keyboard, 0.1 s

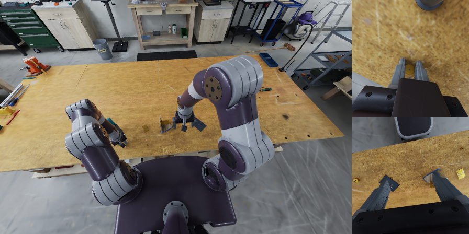R 46 614 334, 0 100 0, -99 0 -11, 94. L -404 878 319, 0 100 0, 83 0 55, 24. Base. Camera 897, 0 84 54, 100 0 0

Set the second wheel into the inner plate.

L> r1 x5
